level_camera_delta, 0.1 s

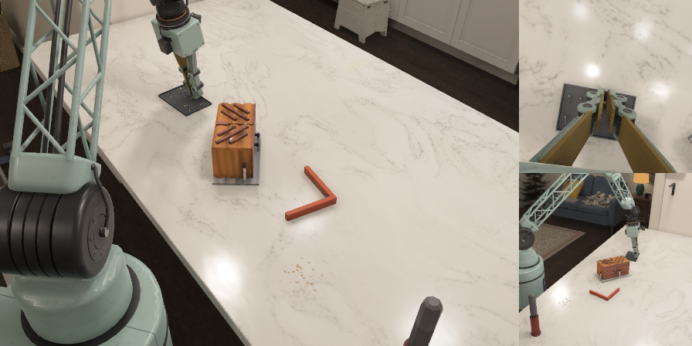R -197 792 1314, 13 98 14, 70 1 -71, 6. Base. Camera 822, 0 65 76, 100 0 0

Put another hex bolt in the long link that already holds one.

R502486494500502497498 B500500500
